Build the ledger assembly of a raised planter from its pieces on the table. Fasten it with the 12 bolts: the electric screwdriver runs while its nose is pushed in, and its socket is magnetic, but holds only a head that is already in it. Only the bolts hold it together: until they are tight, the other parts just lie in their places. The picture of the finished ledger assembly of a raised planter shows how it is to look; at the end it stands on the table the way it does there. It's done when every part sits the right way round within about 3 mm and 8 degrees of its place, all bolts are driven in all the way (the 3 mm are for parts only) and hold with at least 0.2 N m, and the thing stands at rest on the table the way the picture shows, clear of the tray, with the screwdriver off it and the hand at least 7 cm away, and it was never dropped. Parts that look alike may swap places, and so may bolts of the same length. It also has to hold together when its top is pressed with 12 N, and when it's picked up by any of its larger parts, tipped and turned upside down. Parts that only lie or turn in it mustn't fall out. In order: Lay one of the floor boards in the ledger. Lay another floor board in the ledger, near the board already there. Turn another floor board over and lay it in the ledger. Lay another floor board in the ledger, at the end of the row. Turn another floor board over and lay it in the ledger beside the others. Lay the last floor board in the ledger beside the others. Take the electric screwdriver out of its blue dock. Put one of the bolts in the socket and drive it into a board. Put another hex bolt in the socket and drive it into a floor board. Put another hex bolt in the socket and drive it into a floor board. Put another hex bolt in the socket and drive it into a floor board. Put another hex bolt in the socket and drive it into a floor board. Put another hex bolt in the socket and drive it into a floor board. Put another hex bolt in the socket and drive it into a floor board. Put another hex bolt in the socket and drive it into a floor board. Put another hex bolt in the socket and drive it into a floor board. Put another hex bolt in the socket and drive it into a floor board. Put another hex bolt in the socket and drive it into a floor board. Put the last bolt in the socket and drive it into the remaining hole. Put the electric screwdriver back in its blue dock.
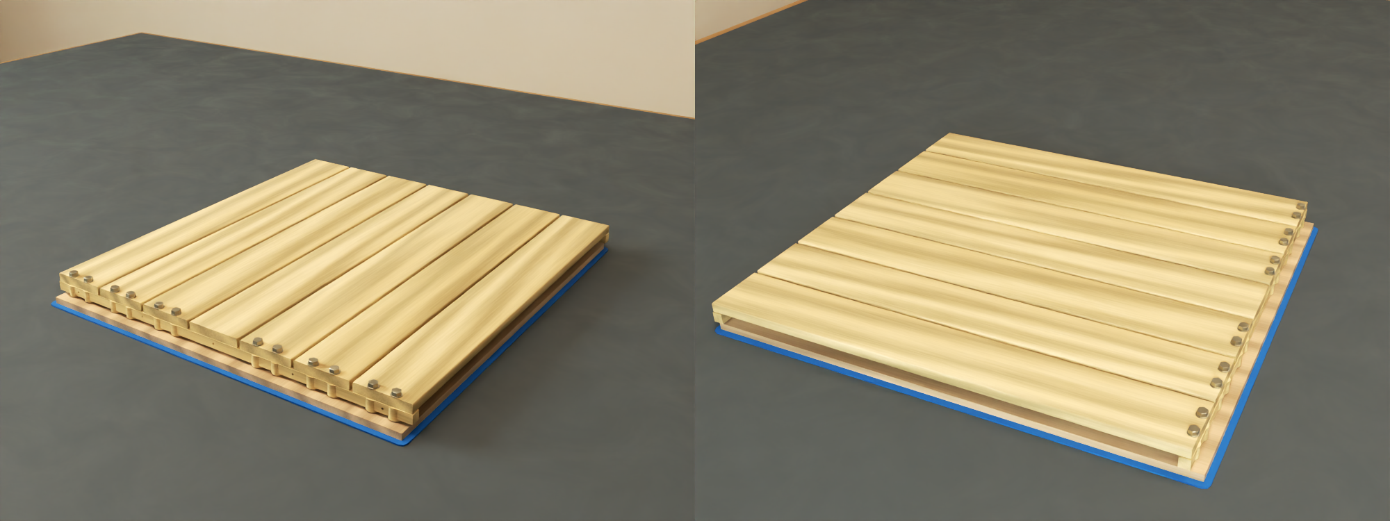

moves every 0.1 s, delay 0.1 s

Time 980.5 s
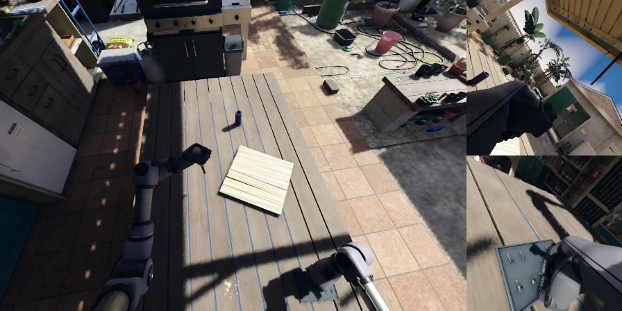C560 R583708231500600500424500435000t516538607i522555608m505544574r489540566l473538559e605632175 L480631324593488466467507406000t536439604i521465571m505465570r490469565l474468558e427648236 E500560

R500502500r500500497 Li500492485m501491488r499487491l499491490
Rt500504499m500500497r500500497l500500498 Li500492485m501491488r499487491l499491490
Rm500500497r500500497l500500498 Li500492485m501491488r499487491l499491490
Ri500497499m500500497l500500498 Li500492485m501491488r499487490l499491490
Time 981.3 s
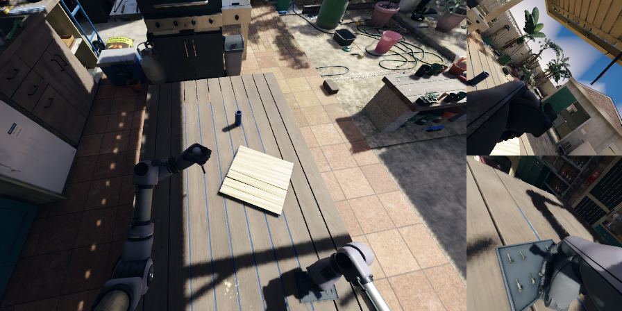C560 R583708231500600500424500435000t516540607i521552608m505544566r488541558l473538553e605632175 L480631324593488466467507406000t536439604i521465571m505465570r490469564l474468558e427648235 E500560

R500499500r500501498l500501498 Li500492485m501491488r499487491l499491490
R499494500m500501498 Li500492485m501491488r499487491l499491490
R499491500i500496498r500501499l500501499 Li500492485m501491488r499487491l499491490
R500490500t500501500i500497499m500501500r500501500 Li500492485m501491488r499487491l499491490
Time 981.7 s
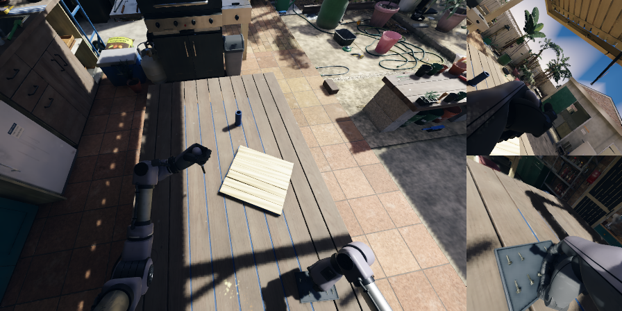C560 R582706231500600500424500435000t516541607i521553608m505544563r488542556l472539552e606631175 L480631324593488466467507406000t536439604i521465571m505465570r490469565l474468558e427648236 E500560

R500492500m500500501r500500501l500500501 Li500492485m501491488r499487491l499491490
Rm500500502r500500502 Li500492485m501491488r499487490l499491490
Rt501502499i500497498m500499502r500499502 Li500492485m501491488r499487490l499491490
Rl500500501 Li500492485m501491488r499487490l499491490
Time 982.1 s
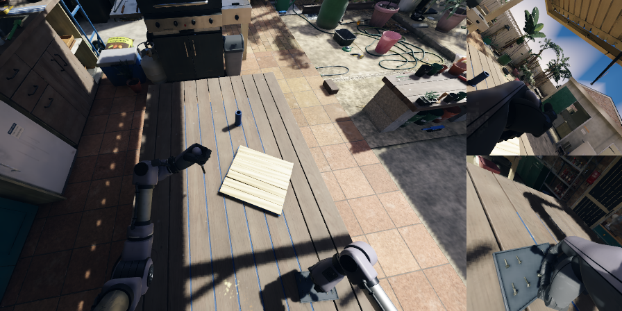C560 R582703231500600500424500435000t516540607i521552609m505545564r488542557l472539552e609629175 L480631324593488466467507406000t536439604i521465571m505465570r490469565l474468558e427648236 E500560

Rm500500501 Li500492485m501491488r499487491l499491490
Rm500500501r500500501 Li500492485m501491488r499487491l499491490
Li500492485m501491488r499487491l499491490
Li500492485m501491488r499487491l499491490
Li500492485m501491488r499487491l499491490
Li500492485m501491488r499487491l499491490
Li500492485m501491488r499487491l499491490
Li500492485m501491488r499487490l499491490
Li500492485m501491488r499487490l499491490
Li500492485m501491488r499487490l499491490
Li500492485m501491488r499487491l499491490
Ri500496498 Li500492485m501491488r499487491l499491490
Li500492485m501491488r499487491l499491490
Li500492485m501491488r499487491l499491490
Li500492485m501491488r499487491l499491490
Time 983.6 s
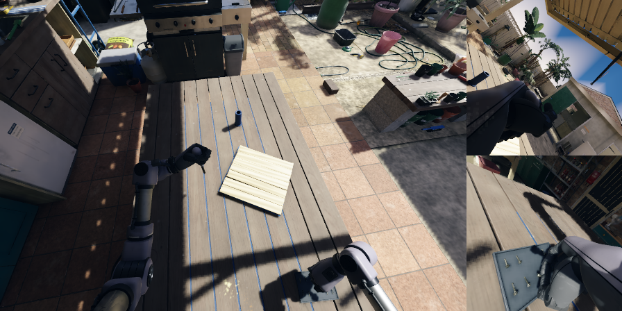C560 R582703231500600500424500435000t516540607i521552609m505544566r488542559l472539553e609629175 L480631324593488466467507406000t536439604i521465571m505465570r490469565l474468558e427648236 E500560

Li500492485m501491488r499487491l499491490
Li500492485m501491488r499487491l499491490
Li500492485m501491488r499487490l499491490
Li500492485m501491488r499487490l499491490
Li500492485m501491488r499487490l499491490
Li500492485m501491488r499487491l499491490
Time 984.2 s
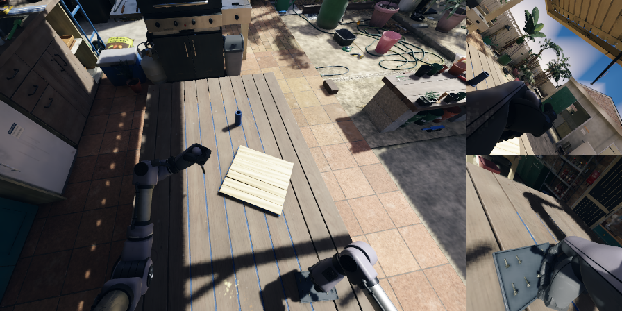C560 R582703231500600500424500435000t516540607i521551609m505544566r488542559l472539553e609629175 L480631324593488466467507406000t536439604i521465571m505465570r490469564l474468558e427648236 E500560

Li500492485m501491488r499487491l499491490
Rt501503500 Li500492485m501491488r499487491l499491490
Li500492485m501491488r499487491l499491490
Li500492485m501491488r499487491l499491490
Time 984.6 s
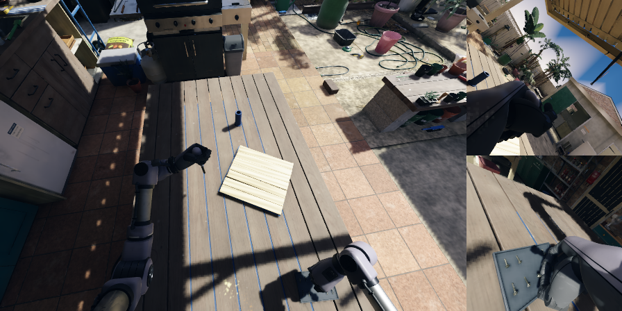C560 R582703231500600500424500435000t516541607i521551609m505544566r488542559l472539553e609629175 L480631324593488466467507406000t536439604i521465571m505465570r490469565l474468558e427648236 E500560

Li500492485m501491488r499487491l499491490
Li500492485m501491488r499487491l499491490
Li500492485m501491488r499487490l499491490
Ri500496497 Li500492485m501491488r499487490l499491490
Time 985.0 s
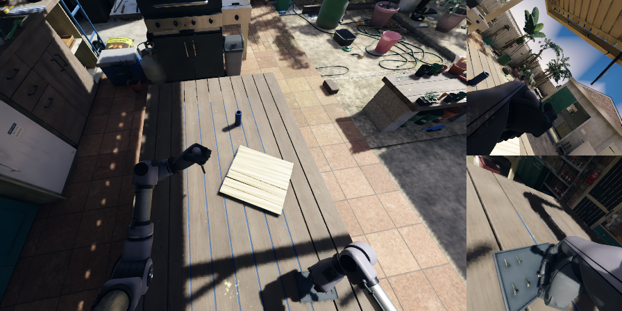C560 R582703231500600500424500435000t516541608i521551609m505544566r488542559l472539553e609629175 L480631324593488466467507406000t536439604i521465571m505465570r490469565l474468558e427648236 E500560

Li500492485m501491488r499487490l499491490
Li500492485m501491488r499487491l499491490
Li500492485m501491488r499487491l499491490
Li500492485m501491488r499487491l499491490
Li500492485m501491488r499487491l499491490
Li500492485m501491488r499487491l499491490
Li500492485m501491488r499487491l499491490
Li500492485m501491488r499487490l499491490
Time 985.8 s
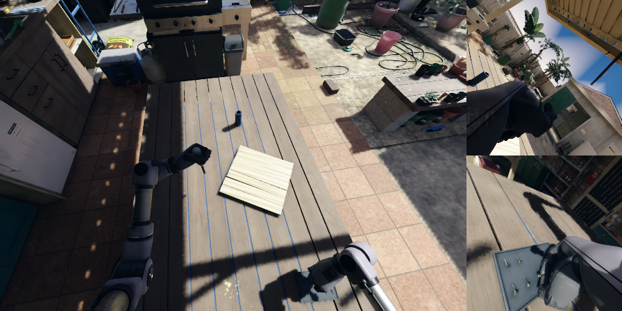C560 R582703231500600500424500435000t516541608i521551609m505544566r488542559l472539553e609629175 L480631324593488466467507406000t536439604i521465571m505465570r490469565l474468558e427648236 E500560

Li500492485m501491488r499487490l499491490
Li500492485m501491488r499487490l499491490
Li500492485m501491488r499487491l499491490
Li500492485m501491488r499487491l499491490
Li500492485m501491488r499487491l499491490
Li500492485m501491488r499487491l499491490
Li500492485m501491488r499487491l499491490
Li500492485m501491488r499487491l499491490
Li500492485m501491488r499487491l499491490
Li500492485m501491488r499487490l499491490
Li500492485m501491488r499487490l499491490
Li500492485m501491488r499487490l499491490
Li500492485m501491488r499487491l499491490
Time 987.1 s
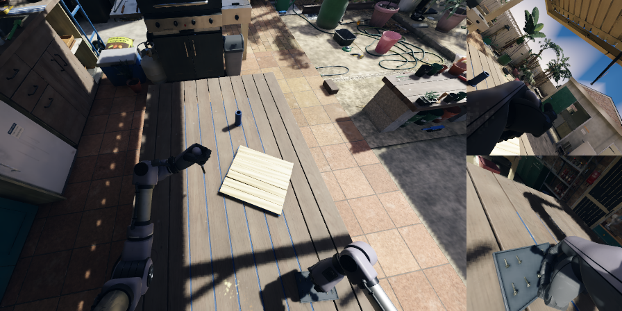C560 R582703231500600500424500435000t516541608i521551609m505544566r488542559l472539553e609629175 L480631324593488466467507406000t536439604i521465571m505465570r490469565l474468558e427648236 E500560

Li500492485m501491488r499487491l499491490
Li500492485m501491488r499487491l499491490
Li500492485m501491488r499487491l499491490
Li500492485m501491488r499487491l499491490
Li500492485m501491488r499487491l499491490
Li500492485m501491488r499487491l499491490
Li500492485m501491488r499487490l499491490
Li500492485m501491488r499487490l499491490
Li500492485m501491488r499487490l499491490
R500499500 L501498501i500492485m501491488r499487491l499491490
R500487501499500500500 L507488506497503500500i500492485m501491488r499487491l499491490
R500473503498502500500 L514475512494506500500i500492485m501491488r499487491l499491490
R497467509496506500500 L520465518492507499500i500492485m501491488r499487491l499491490
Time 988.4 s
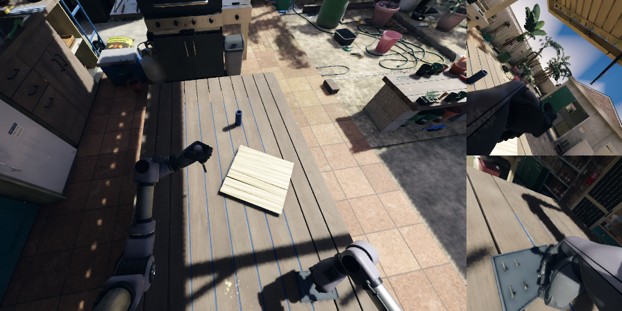C560 R582699231500600499424499436000t516541608i521551609m505544566r488542559l472539553e612627176 L482627326592487464464504407000t536439604i521465571m505465570r490469565l474468558e429647238 E500560

R491468514493511499500 L522459521491508499500i500492485m501491488r499487491l499491490
R487476517490514499500 L521459522491509499500i500492485m501491488r499487491l499491490
R487485517490515500500 L522460522491509499500i500492485m501491488r499487491l499491490
R488490517490515500500 L523460522490509500500i500492485m501491488r499487490l499491490
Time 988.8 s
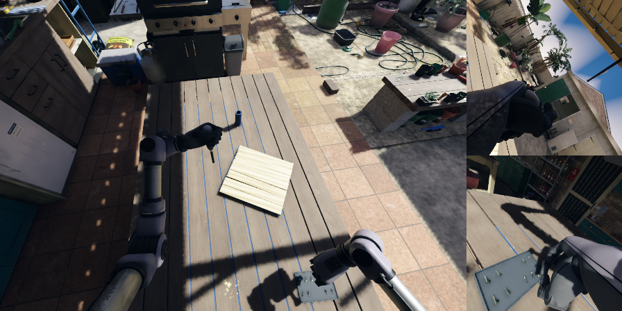C560 R578687237500599488414494450000t516541608i521551609m505544566r488542559l472539553e621620183 L491610334586478455452493412000t536439604i521465571m505465570r490469565l474468558e437641252 E500560

R488491517489515500500 L523459522490508499500i500492485m501491488r499487490l499491490
R487491518489515500500 L520461520491507499500i500492485m501491488r499487491l499491490
R488492518489514500500 L518467516493507500500i500492485m501491488r499487491l499491490
R488492518489514501500 L512479510496504500500i500492485m501491488r499487491l499491490
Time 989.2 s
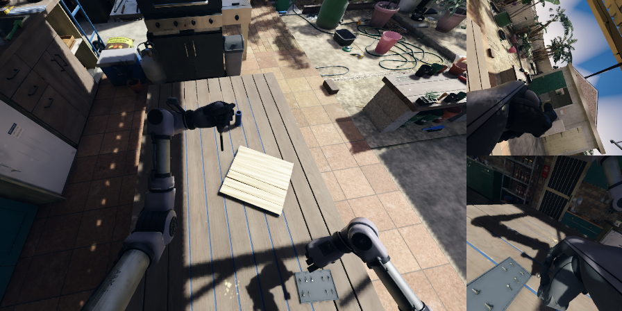C560 R573683243497596472405488472000t516541608i521551609m505544566r488542559l472539553e617628189 L500593343580469448441482421000t536439604i521464571m505465570r490469565l474468558e445628267 E500560

R488492519489514501500 L504492503i500492485m501491488r499487491l499491490
R488492517489514501500 Li500492485m501491488r499487491l499491490
R487492518489514501500 Li500492485m501491488r499487491l499491490
R486493519489514501500 L500499501i500492485m501492488r499487490l499491490
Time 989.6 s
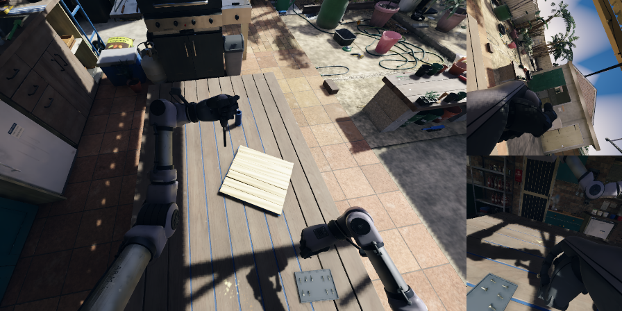C560 R567679251488589457401484495000t516542608i521551609m505544566r488542559l472539553e612634196 L502589344578468447440480423000t536439604i521464571m505465570r490469565l474468558e447624271 E500560

R485494519488513502500 Li500492485m501492488r499487490l499491490
R485493519488513502500 Li500492485m501491488r499487491l499491490
R485493520488513502500 Li500492485m501491488r499487491l499491490
R485493520488513502500 Li500492485m501491488r499487491l499491490
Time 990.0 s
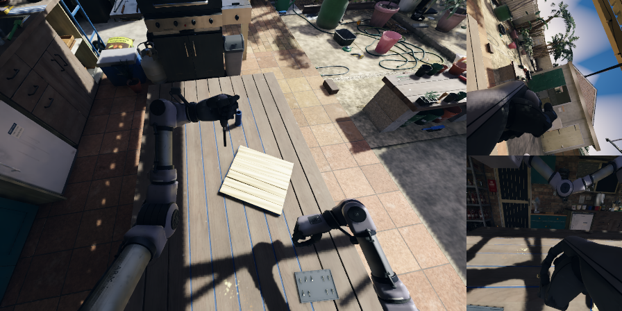C560 R560675259476580445403483518000t516542608i521551609m505544566r488542559l472539553e606639203 L502589345578468447440480423000t536439604i521464571m505465570r490469564l474468558e447624271 E500560

R485495520488512502500 Li500492485m501491488r499487491l499491490
R484496519487512502500 Li500492485m501491488r499487491l499491490
R482496519486512502500 Li500492485m501491488r499487491l499491490
R482497520486512502500 Li500492485m501491488r499487490l499491490
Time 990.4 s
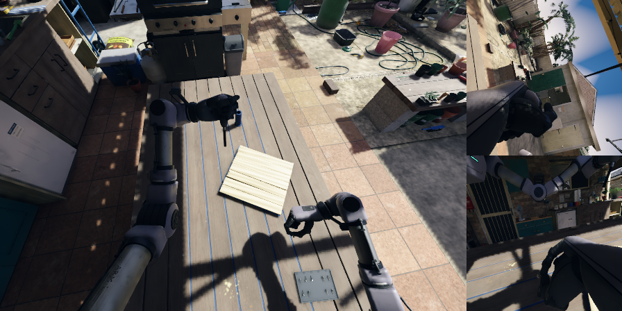C560 R551672268461565434410487541000t516542608i521551609m505544566r488542559l472539553e597644211 L502589345578468447440480423000t536439604i521464571m505465570r490469565l474468558e447624271 E500560

R483497521487511502500 Li500492485m501491488r499487490l499491490
R483497522486511502500 Li500492485m501491488r499487490l499491490
R482498522486511502500 Li500492485m501491488r499487491l499491490
R481498522486511502500 Li500492485m501491488r499487491l499491490
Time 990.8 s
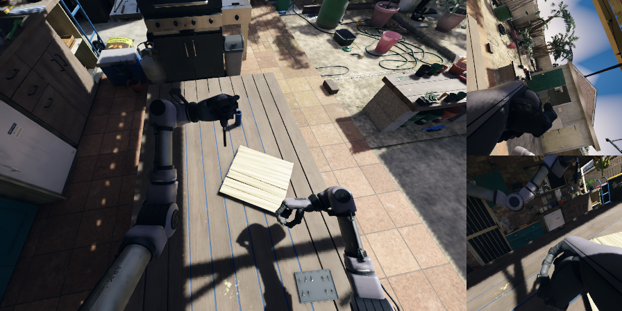C560 R543671277448548430418496558000t516542608i521551609m505544566r488542559l472539553e589648218 L502589345578468447440480423000t536439604i521464571m505465570r490469564l474468558e447624271 E500560

R481497521486510502500 Li500492485m501491488r499487491l499491490
R480497522485510502500 Li500492485m501491488r499487491l499491490
R480498522485509501500 Li500492485m501491488r499487491l499491490
R480499522485509501500 Li500492485m501491488r499487491l499491490
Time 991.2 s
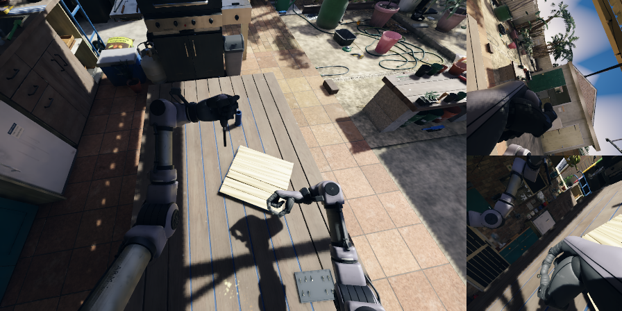C560 R535669285438533429426507567000t516542608i521551609m505544566r488542559l472539553e583649222 L502589345578468447440480423000t536439604i521464571m505465570r490469565l474468558e447624271 E500560

R480499522485509501500 Li500492485m501491488r499487491l499491490
R480499521485509501500 Li500492485m501491488r499487491l499491490
R479498521485509501500 Li500492485m501491488r499487490l499491490
R478499522485509500500 Li500492485m501491488r499487490l499491490
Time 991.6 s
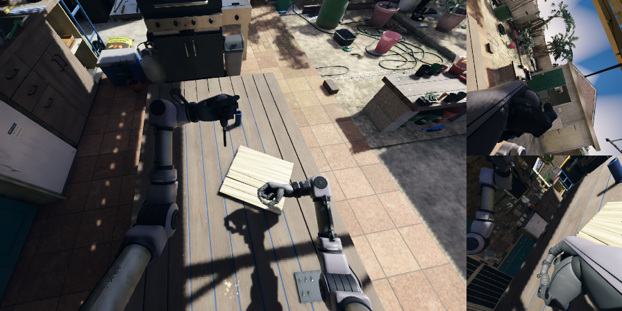C560 R524668296427512433436525573000t516542608i521551609m505544566r488542559l472539553e572650229 L502589345578468447440480423000t536439604i521464571m505465570r490469565l474468558e447624271 E500560

R477499523484509500500 Li500492485m501491488r499487490l499491490
R477499523484508500500 Li500492486m501491488r499487491l499491490
R478498522484508499500 Li500492486m501491488r499487491l499491491
R477498523484508499500 Li500492486m501491488r499487491l499491491
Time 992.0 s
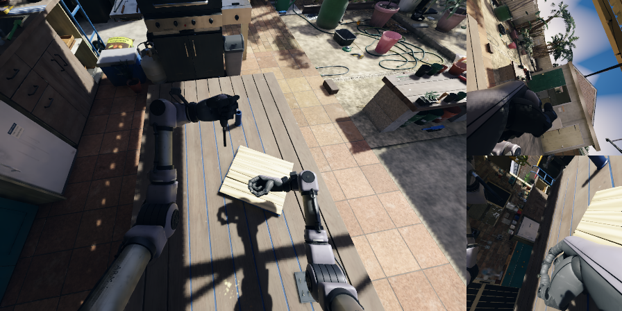C560 R515667305420499439444541572000t516542608i521551609m505544566r488542559l472539553e566650234 L502589345578468447440480423000t536439604i521464571m505465570r490469564l474468558e447624271 E500560

R477499522484508499500 Li500492485m501491488r499487491l499491490
R478499522484508498500 Li500492485m501492488r499487491l499491490
R479500522484508498500 Li500492485m501492488r499487491l499491490
R480500520486507499500 Li500492485m501491488r499487490l499491490
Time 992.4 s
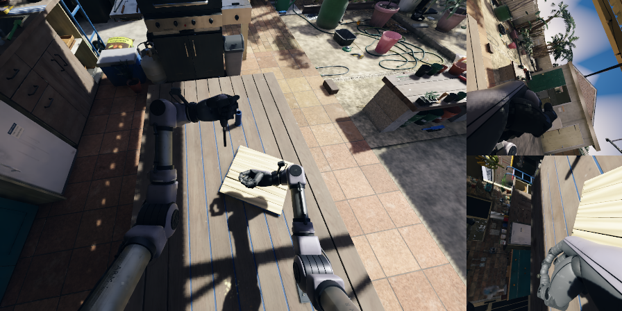C560 R504666315414486451453559566000t516542608i521551609m505544566r488542559l472539553e557648239 L502589345578468447440480423000t536439604i521464571m505465570r490469565l474468558e447624271 E500560

R482500517487506499500 Li500492485m501491488r499487490l499491490
R489499510492504499500 Li500492485m501491488r499487490l499491490
R497500503497502499500 Li500492485m501491488r499487491l499491490
Li500492485m501491488r499487491l499491490
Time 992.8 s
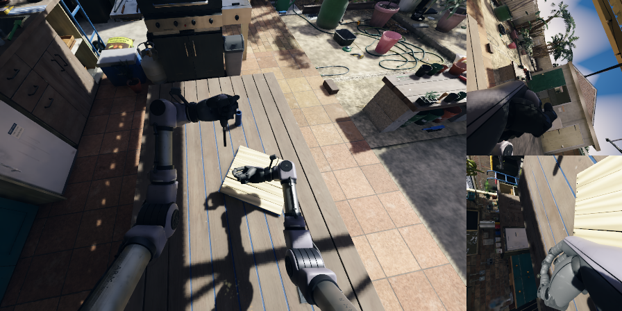C560 R498665321410480460459570558000t516542608i521551609m505544566r488542559l472539553e551647243 L502589345578468447440480423000t536439604i521464571m505465570r490469564l474468558e447624271 E500560

R500500500 Li500492485m501491488r499487491l499491490
Li500492485m501491488r499487491l499491490
Li500492485m501491488r499487491l499491490 B497500504
Li500492485m501491488r499487491l499491490 B488501512
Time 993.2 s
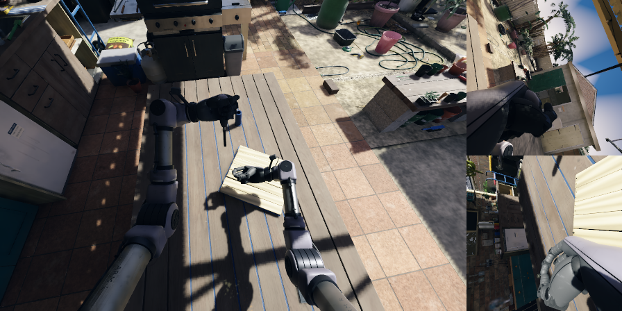C560 R498665321410481460459570558000t516542608i521551609m505544566r488542559l472539553e551647243 L502589345579468447440480423000t536439604i521464571m505465570r490469565l474468558e447624271 E500560

Li500492485m501491488r499487491l499491490 B481501520
Li500492485m501491488r499487490l499491490 B483501518
Li500492485m501491488r499487490l499491490
Li500492485m501491488r499487490l499491490
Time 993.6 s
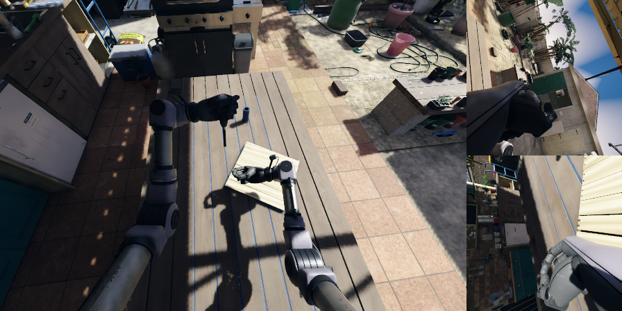C560 R497662318410481460459570558000t516542608i521551609m505544566r488542559l472539553e550643240 L501586341579468447440480423000t536439604i521464571m505465570r490469564l474468558e446620268 E500560

Li500492486m501491488r499487491l499491490
Li500492486m501491488r499487491l499491490
Li500492486m501491488r499487491l499491490
Li500492485m501491488r499487491l499491490
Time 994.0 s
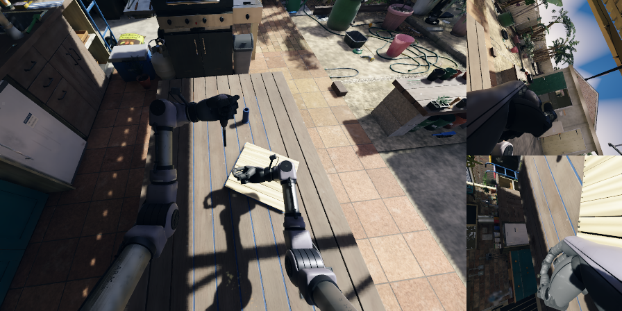C560 R504670319409481462460570559000t516542608i521551609m505544566r488542559l472539553e555651239 L509593342577468445438480424000t536439604i521464571m505465570r490469565l474468558e452628270 E500560

Li500492485m501491488r499487491l499491490
Li500492485m501491488r499487491l499491490
Li500492485m501491488r499487491l499491490
Li500492485m501491488r499487491l499491490
Li500492485m501491488r499487490l499491490
Li500492485m501491488r499487490l499491490
Li500492485m501491488r499487490l499491490
Li500492486m501491488r499487491l499491490
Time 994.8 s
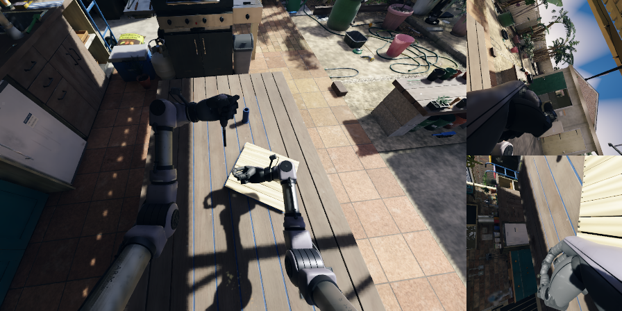C560 R504670319409481462460570559000t516542608i521551609m505544566r488542559l472539553e555651239 L509593342577468445438480424000t536439604i521464571m505465570r490469564l474468558e452628270 E500560

Li500492486m501491488r499487491l499491491
Li500492485m501491488r499487491l499491491
Li500492485m501491488r499487491l499491490
Li500492485m501492488r499487491l499491490
Li500492485m501491488r499487491l499491490
Li500492485m501491488r499487490l499491490
Li500492485m501491488r499487490l499491490
Li500492485m501491488r499487490l499491490
Li500492485m501491488r499487491l499491490
Rt500502499 Li500492486m501491488r499487491l499491490
Li500492486m501491488r499487491l499491490
Li500492485m501491488r499487491l499491490
Li500492485m501491488r499487491l499491490
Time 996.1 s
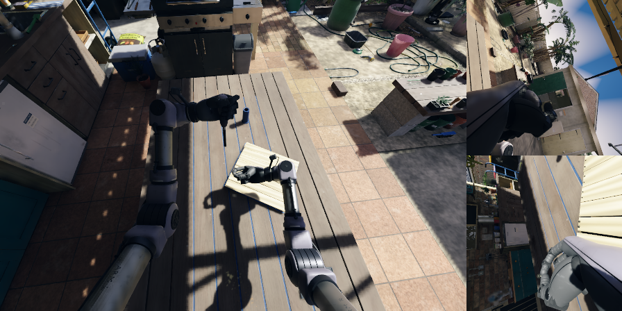C560 R504670319409481462460570559000t516542607i521551609m505544566r488542559l472539553e555651239 L509593342577468445438480424000t536439604i521464571m505465570r490469565l474468558e452628270 E500560

Li500492485m501491488r499487491l499491490
Li500492485m501491488r499487491l499491490
Li500492485m501491488r499487490l499491490
Li500492485m501491488r499487490l499491490
Li500492485m501491488r499487490l499491490
Li500492486m501491488r499487491l499491490
Li500492486m501491488r499487491l499491490
Li500492485m501491488r499487491l499491490
Li500492485m501491488r499487491l499491490
Rt501502500 Li500492485m501491488r499487491l499491490
Li500492485m501491488r499487491l499491490
Li500492485m501491488r499487491l499491490
Li500492485m501491488r499487491l499491490
Li500492485m501491488r499487490l499491490
Li500492485m501491488r499487490l499491490
Li500492485m501491488r499487490l499491490
Li500492486m501491488r499487491l499491490
Li500492486m501491488r499487491l499491491
Li500492485m501491488r499487491l499491491
Li500492485m501491488r499487491l499491490
Li500492485m501491488r499487491l499491490
Li500492485m501491488r499487491l499491490
Li500492485m501491488r499487490l499491490
Li500492485m501491488r499487490l499491490
Li500492485m501491488r499487490l499491490
Li500492485m501491488r499487491l499491490
Li500492486m501491488r499487491l499491490
Li500492486m501491488r499487491l499491490
Li500492485m501491488r499487491l499491490
Li500492485m501491488r499487491l499491490
Ri500496497 Li500492485m501491488r499487491l499491490
Li500492485m501491488r499487490l499491490
Li500492485m501491488r499487490l499491490
Li500492485m501491488r499487491l499491490
Li500492486m501491488r499487491l499491490
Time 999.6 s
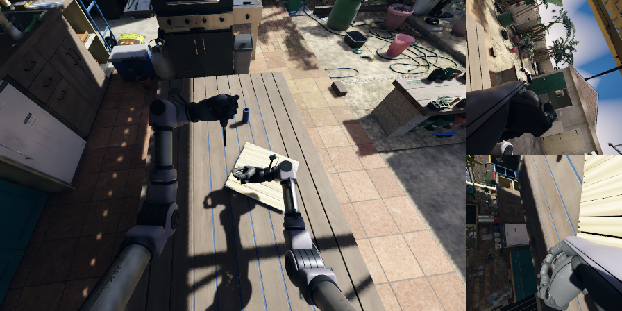C560 R504670319409481462460570559000t516542608i521551609m505544566r488542559l472539553e555651239 L509593342577468445438480424000t536439604i521464571m505465570r490469564l474468558e452628270 E500560

Li500492486m501491488r499487491l499491490
Li500492485m501491488r499487491l499491490
Li500492485m501491488r499487491l499491490
Li500492485m501491488r499487491l499491490
Li500492485m501491488r499487490l499491490
Li500492485m501491488r499487490l499491490
Li500492485m501491488r499487490l499491490
Li500492486m501491488r499487491l499491490
Li500492486m501491488r499487491l499491490
R497497504499502499500 L501505499i500492485m501491488r499487491l499491490
R493492512497505497500 L503516497i500492485m501491488r499487491l499491490
R489488518496507496500 L504525495i500492485m501491488r499487491l499491490
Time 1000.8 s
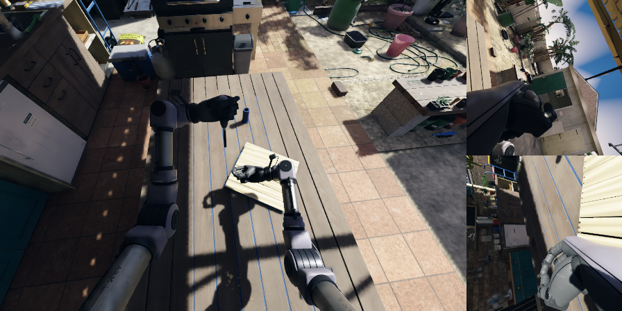C560 R503668321408482466464572559000t516542608i521551609m505544566r488542559l472539553e554651240 L509596341577468445438480424000t536439604i521464571m505465570r490469565l474468558e452629269 E500560

R487486521495508495500 L504528495i500492485m501491488r499487491l499491490
R490486518496507496500 L504528495i500492485m501491488r499487491l499491490
R495486512498504498500 L503526496i500492485m501491488r499487490l499491490
R498489507 L503520497i500492485m501491488r499487490l499491490
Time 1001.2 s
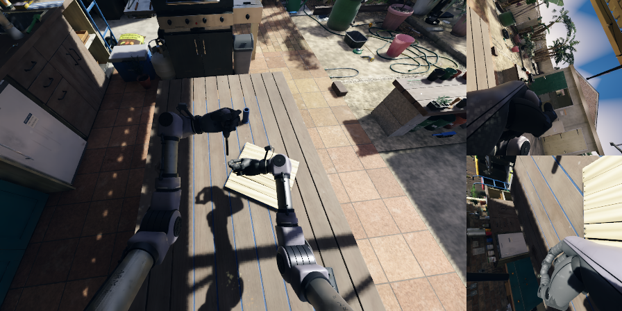C560 R492655328405485473472577558000t516542608i521551609m505544566r488542559l472539553e544641243 L504600339578468447439480423000t536439604i521464571m505465570r490469565l474468558e448625264 E500560

L501508499i500492485m501491488r499487491l499491490
L500501500i500492486m501491488r499487491l499491490
R500500500 Li500492486m501491488r499487491l499491490
Li500492485m501491488r499487491l499491490
Li500492485m501491488r499487491l499491490
